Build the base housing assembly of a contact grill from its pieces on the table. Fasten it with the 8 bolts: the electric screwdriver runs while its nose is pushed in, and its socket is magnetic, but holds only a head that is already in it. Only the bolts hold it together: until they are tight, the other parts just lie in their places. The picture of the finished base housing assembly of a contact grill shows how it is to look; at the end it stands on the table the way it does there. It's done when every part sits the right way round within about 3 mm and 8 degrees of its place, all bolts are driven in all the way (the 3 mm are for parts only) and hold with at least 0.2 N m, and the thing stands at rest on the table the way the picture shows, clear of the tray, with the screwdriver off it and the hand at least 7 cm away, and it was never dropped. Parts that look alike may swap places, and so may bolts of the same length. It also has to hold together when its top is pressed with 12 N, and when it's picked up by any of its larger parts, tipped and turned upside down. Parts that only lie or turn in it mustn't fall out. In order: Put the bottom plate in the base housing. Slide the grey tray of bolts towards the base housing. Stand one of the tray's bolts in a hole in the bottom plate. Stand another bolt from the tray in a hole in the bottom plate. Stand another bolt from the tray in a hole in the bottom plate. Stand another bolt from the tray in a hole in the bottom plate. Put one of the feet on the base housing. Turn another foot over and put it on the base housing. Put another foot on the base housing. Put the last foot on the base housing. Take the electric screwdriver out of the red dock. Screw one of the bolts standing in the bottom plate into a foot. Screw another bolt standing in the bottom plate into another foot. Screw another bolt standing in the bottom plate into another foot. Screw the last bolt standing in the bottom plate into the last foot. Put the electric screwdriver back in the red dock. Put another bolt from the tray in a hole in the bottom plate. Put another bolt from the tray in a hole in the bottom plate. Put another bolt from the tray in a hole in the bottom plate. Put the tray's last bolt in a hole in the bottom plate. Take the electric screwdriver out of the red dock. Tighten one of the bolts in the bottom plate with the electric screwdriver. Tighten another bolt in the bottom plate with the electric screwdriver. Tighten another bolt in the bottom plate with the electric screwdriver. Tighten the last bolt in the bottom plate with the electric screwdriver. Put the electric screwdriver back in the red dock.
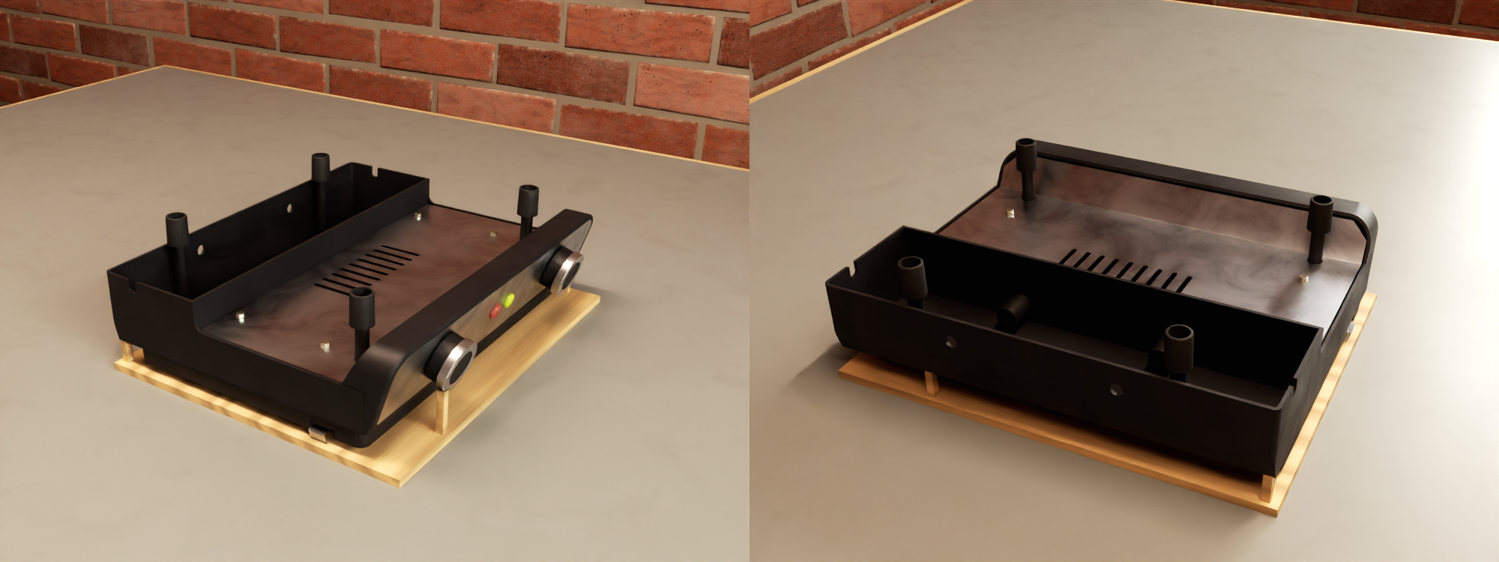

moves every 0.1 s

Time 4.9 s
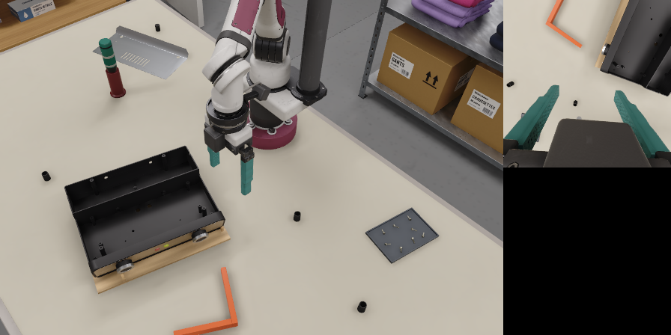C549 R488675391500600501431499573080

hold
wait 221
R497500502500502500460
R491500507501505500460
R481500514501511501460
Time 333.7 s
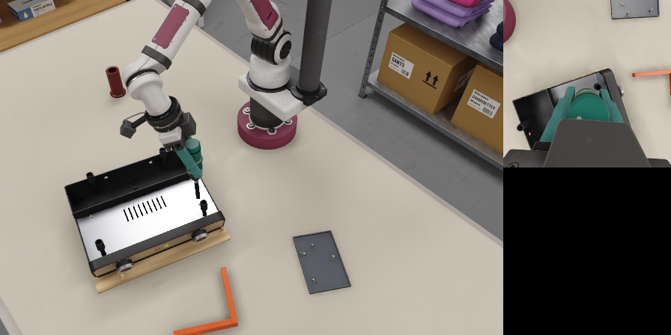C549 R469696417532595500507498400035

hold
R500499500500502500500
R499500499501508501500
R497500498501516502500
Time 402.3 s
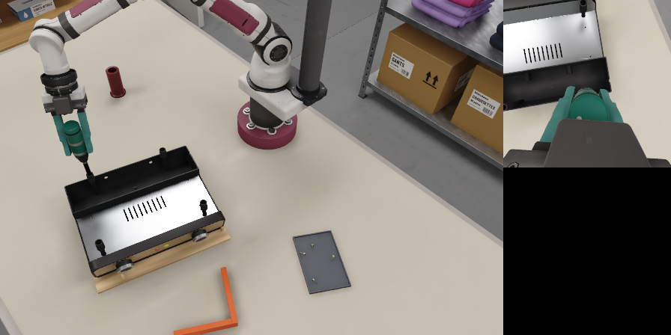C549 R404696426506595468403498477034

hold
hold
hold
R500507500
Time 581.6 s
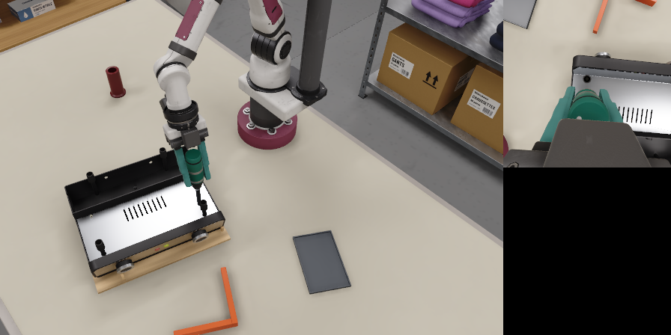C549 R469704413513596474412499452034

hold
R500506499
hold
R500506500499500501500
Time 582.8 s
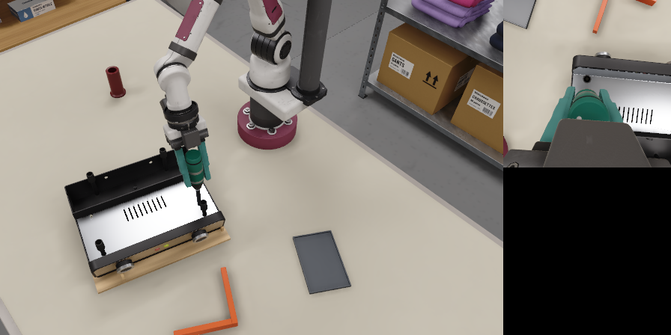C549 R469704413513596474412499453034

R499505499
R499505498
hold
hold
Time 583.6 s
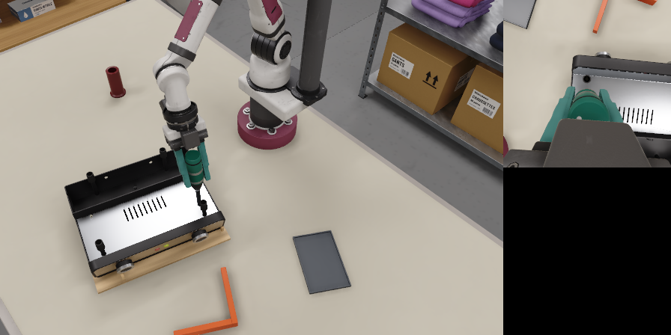C549 R469705413513596474412500453034

hold
R500506499
hold
hold
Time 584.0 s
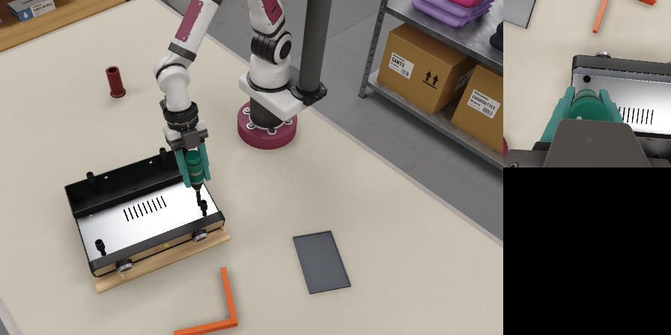C549 R469705413513596474412499453034

R499505499
hold
hold
hold
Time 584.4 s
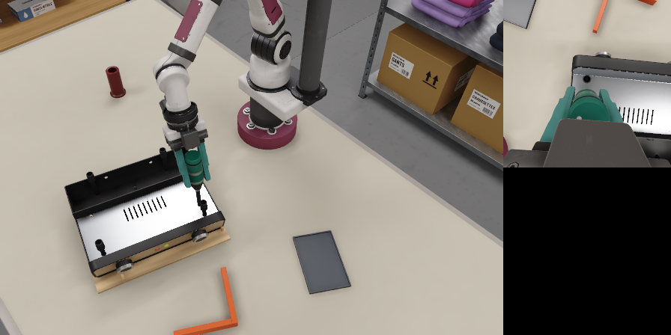C549 R469705413513596474412500453034

R500505499
hold
hold
R499505499
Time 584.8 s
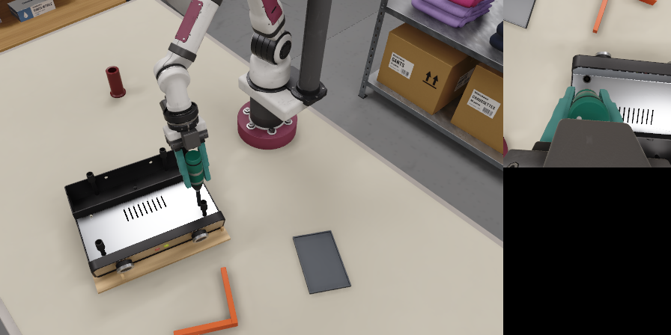C549 R469705413513596474412499453034

hold
R499506498
hold
hold
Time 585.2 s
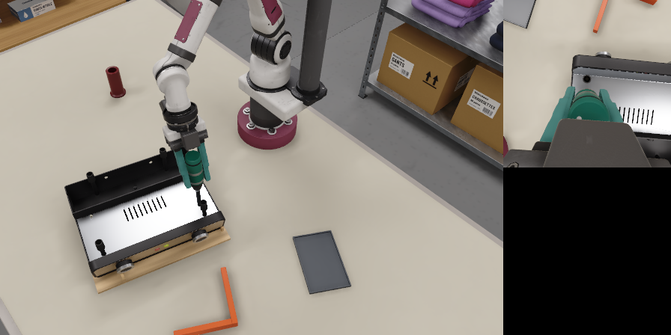C549 R469705413513596475412500453034

hold
hold
hold
hold
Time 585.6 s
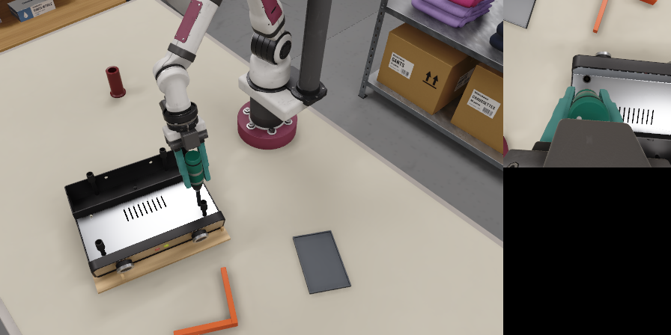C549 R469705413513596474412500453034

hold
hold
hold
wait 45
R499501499499500502500
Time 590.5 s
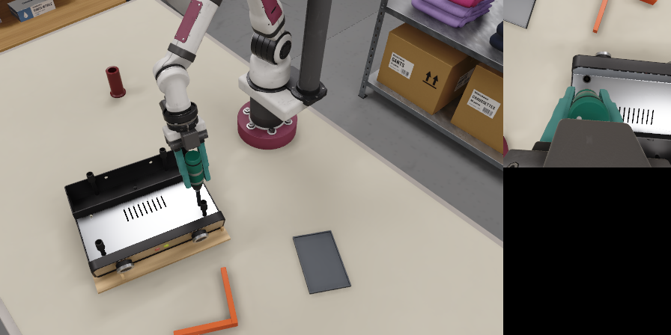C549 R469705413513596474412500453034

R498493498499501503500
R493484495500501504500
R483477489501501506500
R474477484503502506500
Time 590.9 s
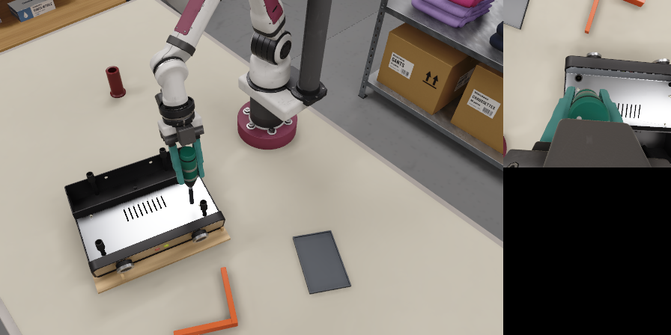C549 R465698410508597476411495454034

R465485477504503505500
R459492472504503506500
R457496471504503506500
R456496471503503507500
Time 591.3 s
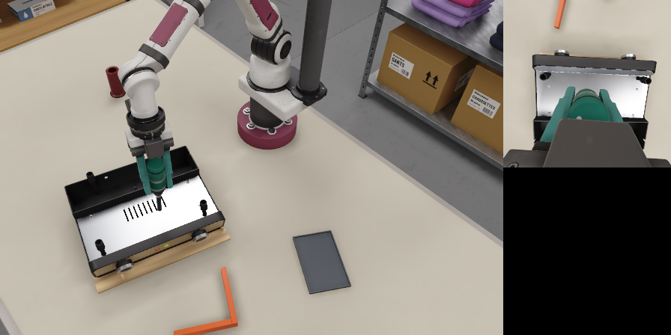C549 R449695399500598483410493457034

R454495471502503507500
R454495470503502506500
R455496470503502506500
R460500472502502506500
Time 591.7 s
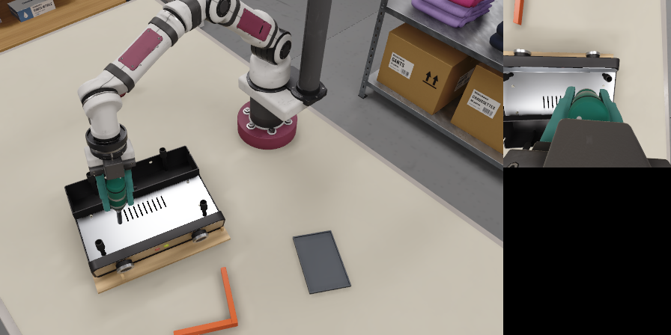C549 R431694387492599488409488459034

R467504476502502505500
R477509483
R488513491500501502500
R495513496
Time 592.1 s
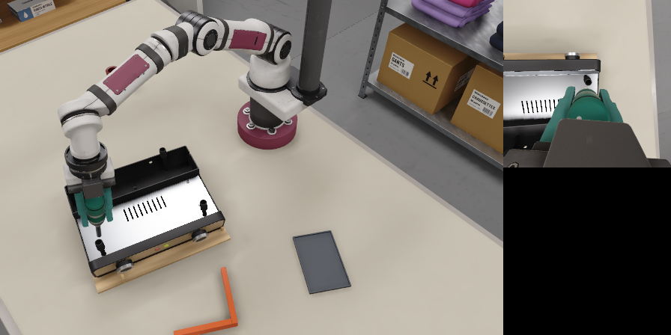C549 R423698381488599490409485461034

hold
hold
hold
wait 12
R499503501
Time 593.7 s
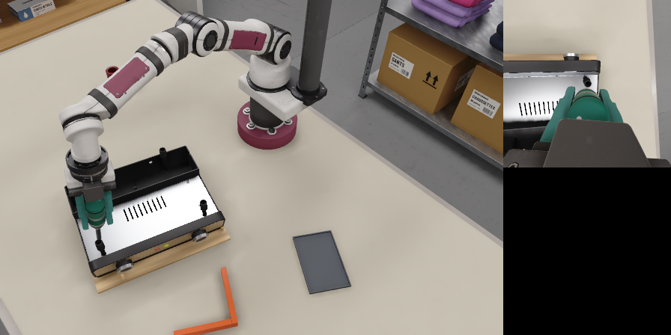C549 R423699381488599489409485461034

R499508501
R499510501
R499509501
R499507501
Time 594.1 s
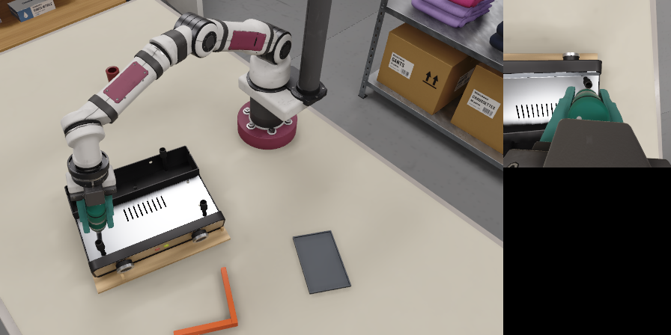C549 R423703381488599489409485461034

R499505501
R499502501
R499500501
R499500501
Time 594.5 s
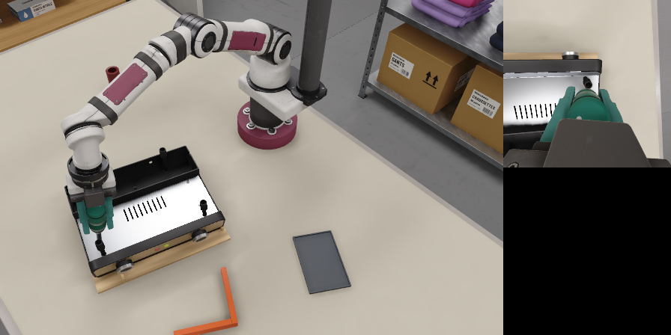C549 R422704382488599489409485461034

R499500502
R496499503498500497500
R493497505494500493500
R491497507492500490500
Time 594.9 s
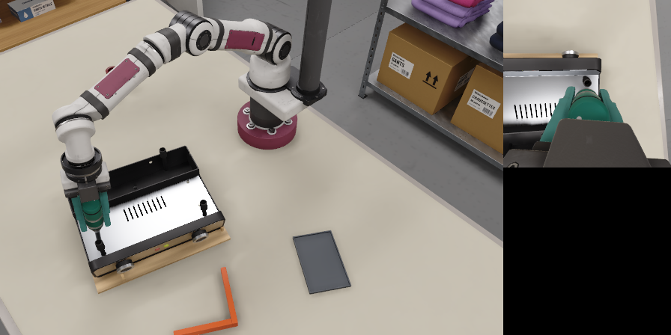C549 R420703383495599484408489462034

R491497507491500490500
R492498507492500490500
R492497507493500492500
R494498505495500494500
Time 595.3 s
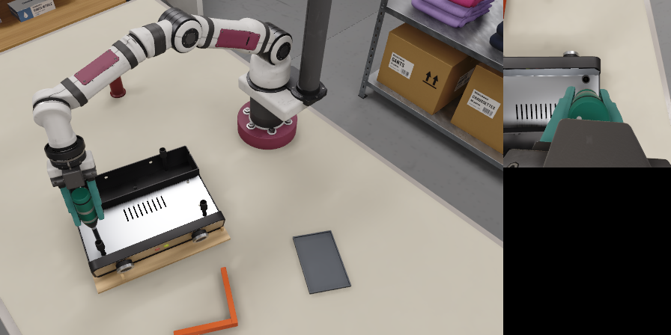C549 R416703386508596473407497462034

R497500502
hold
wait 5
R500502500
R500505500
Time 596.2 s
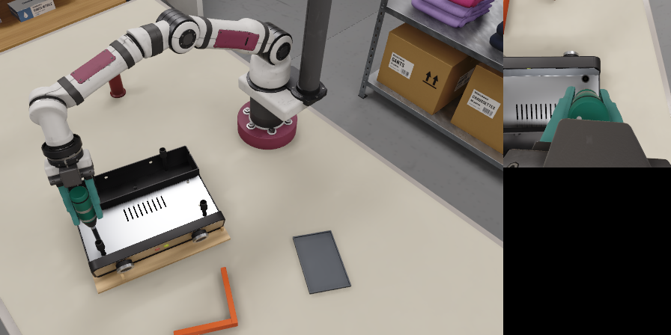C549 R416703387509596472407498463034

R500507500
R500507500
hold
R500505500
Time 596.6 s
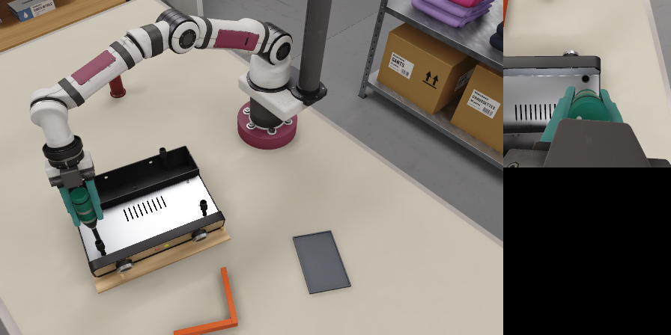C549 R416704387509596472407498463034

R500506500
R500507500
hold
R500508500
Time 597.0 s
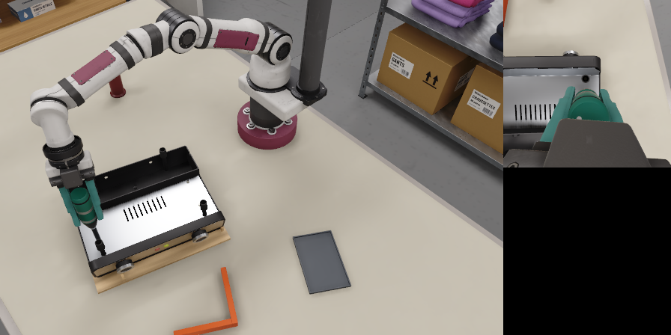C549 R416704387509596472407498463034

hold
R500507500
hold
R500507500
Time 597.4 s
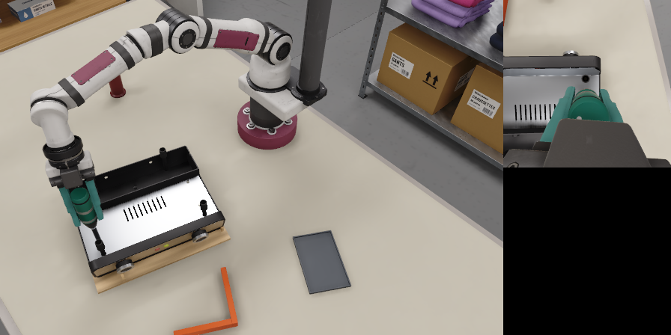C549 R416704387509596472407498463034

hold
R500508500
hold
hold
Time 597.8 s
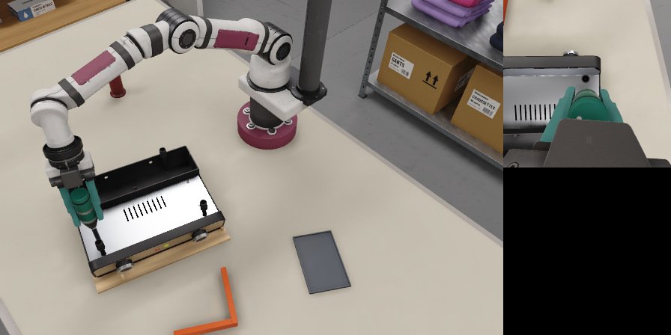C549 R416704387509596472407498463034

hold
hold
hold
hold
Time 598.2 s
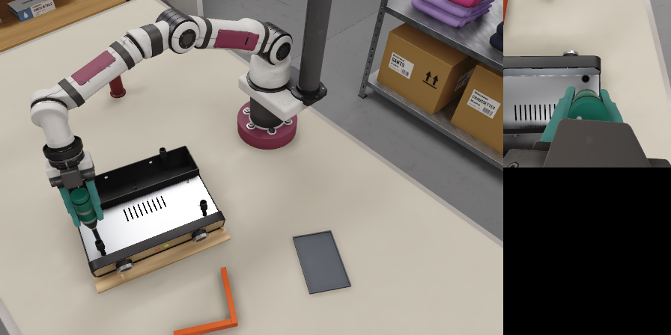C549 R416704387509596472407498463034

hold
hold
hold
hold
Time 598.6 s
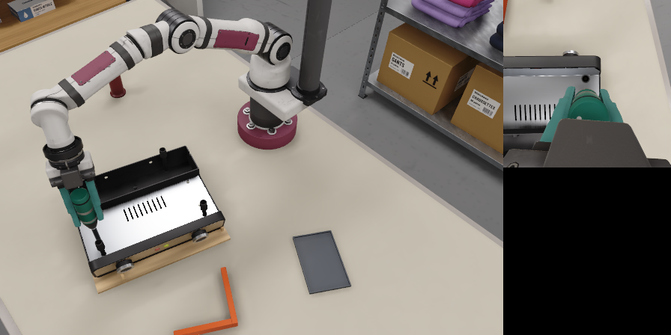C549 R416704387509596472407498463034

R500507500
hold
R500507500
hold
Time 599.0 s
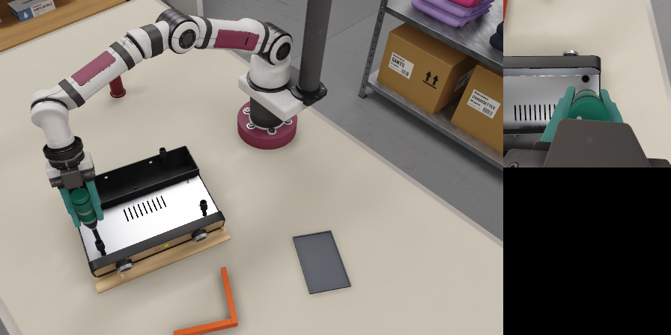C549 R416704387509596472407498463034

R500508500
hold
R500507500
hold
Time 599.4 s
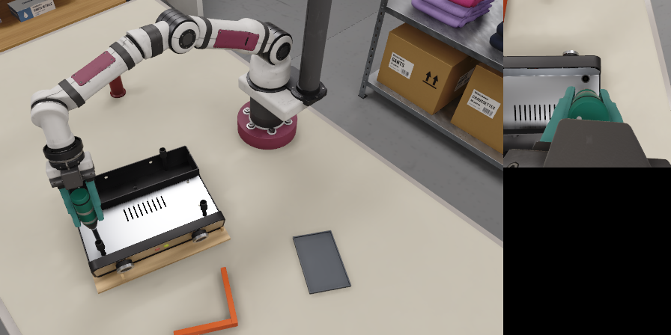C549 R416705387509596472407498463034

hold
hold
hold
R500507500
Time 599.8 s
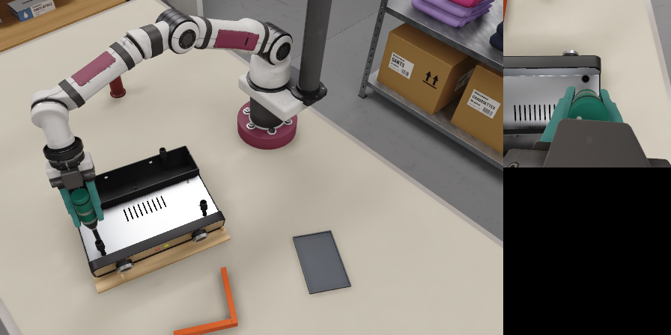C549 R416705387509596472407498463034

hold
hold
hold
hold
